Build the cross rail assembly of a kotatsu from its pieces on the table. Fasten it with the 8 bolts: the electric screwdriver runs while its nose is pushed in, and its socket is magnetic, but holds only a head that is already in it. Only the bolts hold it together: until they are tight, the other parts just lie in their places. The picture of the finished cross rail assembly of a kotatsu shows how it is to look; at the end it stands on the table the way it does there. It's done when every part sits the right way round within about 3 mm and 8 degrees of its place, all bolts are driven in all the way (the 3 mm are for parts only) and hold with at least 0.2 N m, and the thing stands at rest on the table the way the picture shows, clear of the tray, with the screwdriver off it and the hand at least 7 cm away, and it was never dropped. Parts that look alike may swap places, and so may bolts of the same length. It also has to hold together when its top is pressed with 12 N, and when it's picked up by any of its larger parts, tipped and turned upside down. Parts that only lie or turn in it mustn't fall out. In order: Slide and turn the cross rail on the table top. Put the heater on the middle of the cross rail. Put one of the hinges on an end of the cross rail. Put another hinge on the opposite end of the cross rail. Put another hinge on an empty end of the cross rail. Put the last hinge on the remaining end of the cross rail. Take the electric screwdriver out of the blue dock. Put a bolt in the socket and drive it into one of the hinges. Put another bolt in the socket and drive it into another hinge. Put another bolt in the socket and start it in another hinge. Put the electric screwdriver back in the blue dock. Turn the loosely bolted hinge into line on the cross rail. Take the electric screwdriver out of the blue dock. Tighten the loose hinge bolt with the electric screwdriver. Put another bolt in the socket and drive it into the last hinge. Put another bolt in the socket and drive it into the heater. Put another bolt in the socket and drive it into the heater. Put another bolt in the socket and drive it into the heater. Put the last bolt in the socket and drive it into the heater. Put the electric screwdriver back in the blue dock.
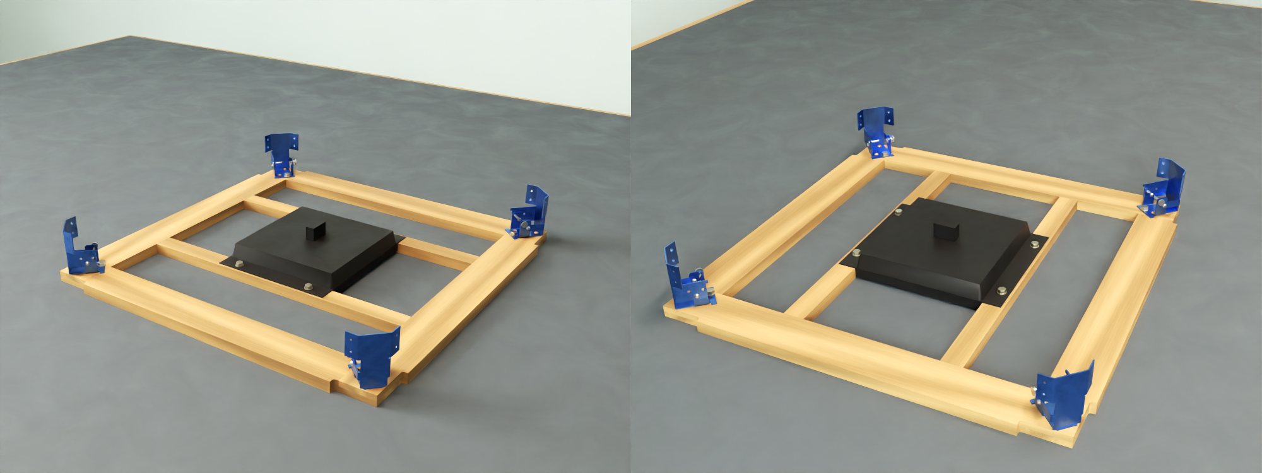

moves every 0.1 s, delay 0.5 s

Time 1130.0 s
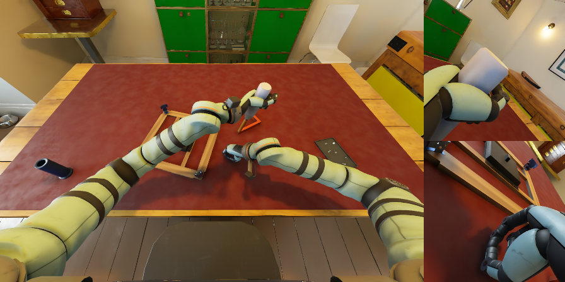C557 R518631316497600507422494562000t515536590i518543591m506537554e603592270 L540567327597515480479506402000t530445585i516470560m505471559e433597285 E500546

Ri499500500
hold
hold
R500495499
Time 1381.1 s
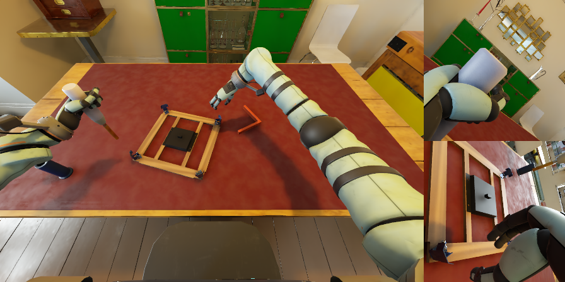C557 R507600364485594530412501452038t513514604i518565605m503565605e565571302 L425562326593498536536504407000t530445586i516470559m505471559e364565220 E500546

B500551499
B501557499
B501558500
B500556500
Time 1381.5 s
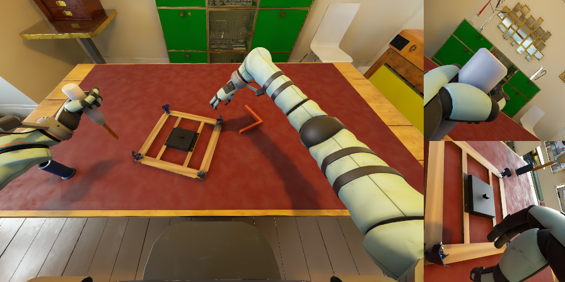C557 R506600364484594530412501452038t513514604i518565605m503565605e565571302 L424561326593499536536504407000t530445585i517470559m505471559e364565220 E500546

B500551500
Lm499490488 B500542500
Lt499495498 B500530500
B500516500
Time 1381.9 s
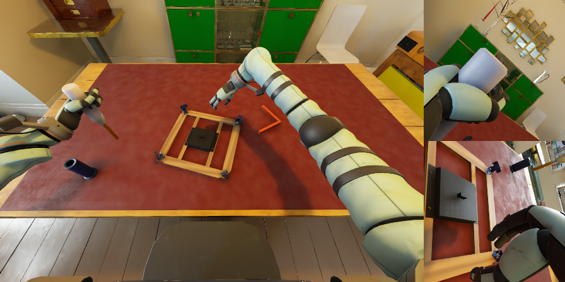C557 R507600364485594530412502452038t513514604i518565605m503565605e566570302 L425562326593498536536504407000t530445585i517470559m505471559e365565220 E500546

Lm500490488
hold
hold
hold
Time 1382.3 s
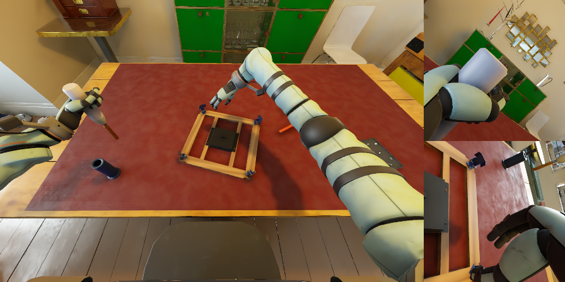C557 R508600364485594530412502452038t513514604i518565605m503565605e568571302 L426562326593498536536504407000t530445585i517470559m504471559e366565221 E500546

Lt498494496
Lm501490488
hold
hold
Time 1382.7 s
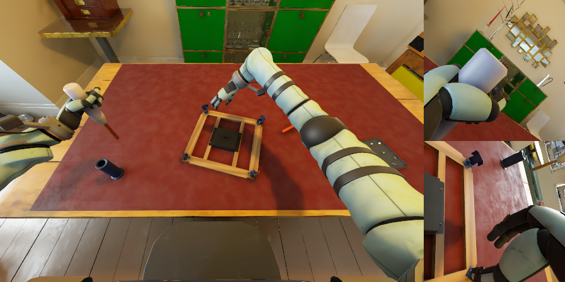C557 R507600364485594530412501452038t513514604i518565605m503565605e565571302 L425561326593499536536504407000t530446586i517470559m504471559e363565220 E500546

hold
hold
hold
hold
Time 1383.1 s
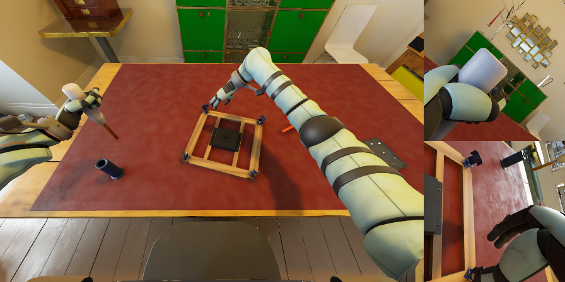C557 R507600364485594530412502452038t513514604i518565605m503565605e566571302 L425562326593498536536504407000t530445586i517470559m505471559e365565220 E500546

hold
hold
hold
Lt498494496
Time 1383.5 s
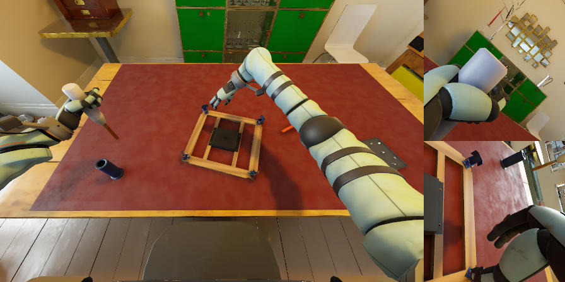C557 R507600364485594530412501452038t513514604i518565605m503565605e565571302 L425562326593498536536504407000t530445586i517470559m505471559e364565220 E500546

hold
hold
hold
Lm500490488
hold
Li501492486
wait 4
Lt499495496
hold
Lm499490487
hold
hold
Lm500490488
Lt499496498
hold
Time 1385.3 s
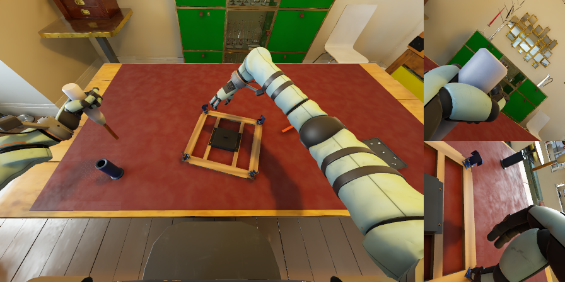C557 R507600364485594530412501452038t513514604i518565605m503565605e565571302 L425562326593498536536504407000t530445585i516470559m505471559e364565220 E500546

R501497498t500504500i500497500m500497500
R501492499t500505500i500495500m500495500 Lm501490488
R503488499t500505500
R511486498500501500500t500504500i500495500m500495500
R520486497499503501500t500504500i500495500m500495500
R534493496499505501500t500504500
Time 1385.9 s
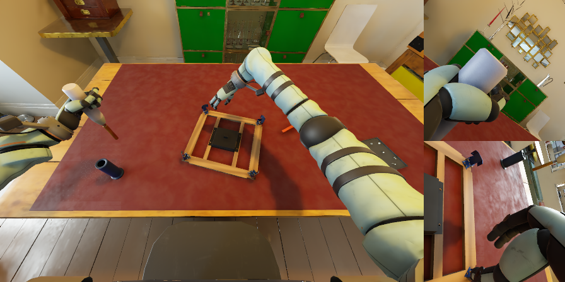C557 R507600364485594530412501452037t513514604i518564605m503564605e565571302 L425562326593498536536504407000t530445585i516470559m504471558e364565220 E500546

R546501496499506501500t500502500i500499500m500499500 Lt498496498
R550504495499506502500t500506499i500496499m500498500 Li502493487
R549505495498507502500t500511497i500493498m500496499
R548505496498507501500t501512497i499492498
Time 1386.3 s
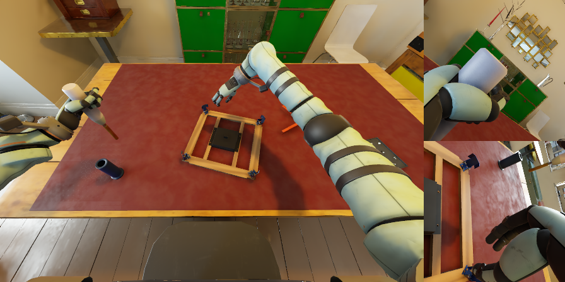C557 R512595364485594530411501454026t513520604i518558605m503558605e570569302 L425562326593498536536504407000t530445585i516470559m505471558e364565220 E500546

R547505496498506501500t500497501i500502501m500501500
R547505495499506501500
R545507495499506501500t499492502
R537515495499505500500
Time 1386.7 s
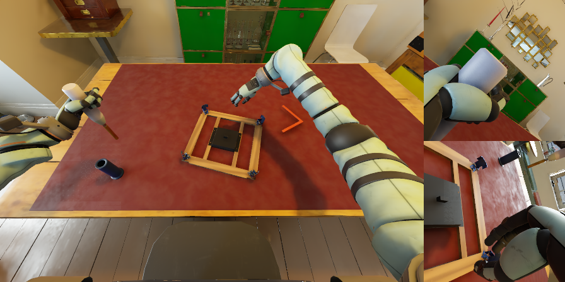C557 R532597363486594530407498463016t513526604i518553604m503555605e585573296 L425562326593498536536504407000t530445586i517470559m505471558e364565220 E500546

R527522496499504500500
R514525500
R504524502
R500519502 Lm500490489
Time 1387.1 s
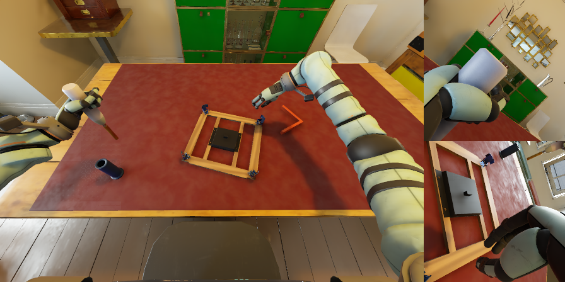C557 R553600361487595529404496472018t513524604i518555605m503556605e596574290 L425562326593498536536504407000t530445586i517470559m505471558e364565220 E500546

R499512501
Lt499495497
hold
hold
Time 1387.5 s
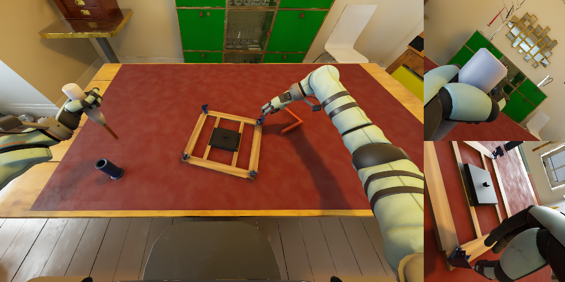C557 R560611362488595529403495476020t513523604i518555605m503556605e596578287 L425562326593498536536504407000t530445586i517470559m505471558e364565220 E500546

hold
Lt498495497
hold
Lm500490488
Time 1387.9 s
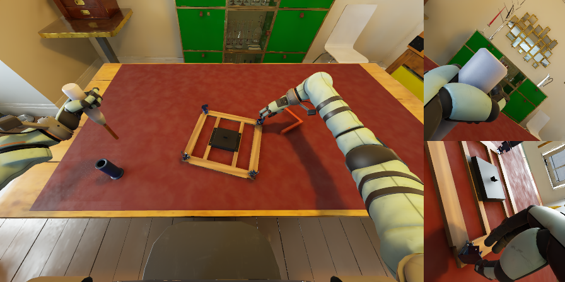C557 R560615362488595529403496476020t513523604i518555605m503556605e595580287 L425562326593498536536504407000t530445586i517470559m505471559e364565220 E500546

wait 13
Li501493486
hold
hold
hold
hold
hold
hold
R500501500
R500505501
R499507501500500501500
R499507501
R500506502
R500505501
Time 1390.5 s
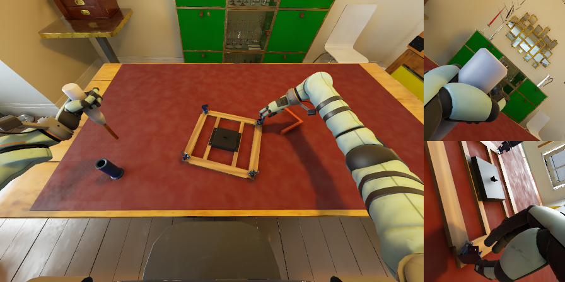C557 R560615362489595529403496476020t513523604i518555605m503556605e595580288 L425562326593498536536504407000t530445586i516470559m505471559e364565220 E500546

R499503500
Lt499494497
hold
hold
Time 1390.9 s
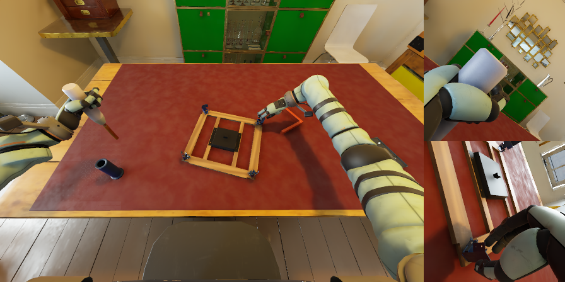C557 R559619364488595529403495476020t513523604i518555605m503556605e592580289 L425562326593498536536504407000t530445586i516470559m505471559e364565220 E500546

hold
Rt500502500i500497500m500498500
Rt500505500i500495500m500496500 Lt498494496
Ri500495500m500496500
Rt500504500i500494500m500496500
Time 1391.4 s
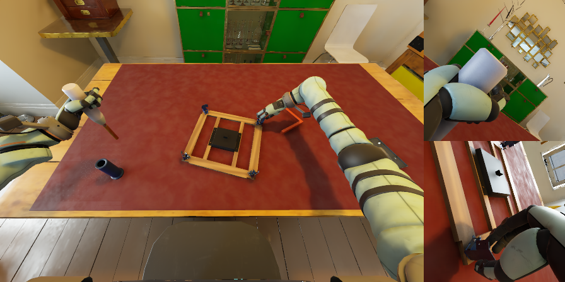C557 R559620364488595529403495476020t513523604i518555605m503556605e592581289 L425562326593498536536504407000t530445586i516470559m505471559e364565220 E500546

Rt500504500i500494500m500496500
Rt500504500i500494500m500496500
Rt500504500i500494500m500496500
Rt500504500i500495499m500495500
Rt500504500i500496499m500495500
Rt500504500i500498499m500495500
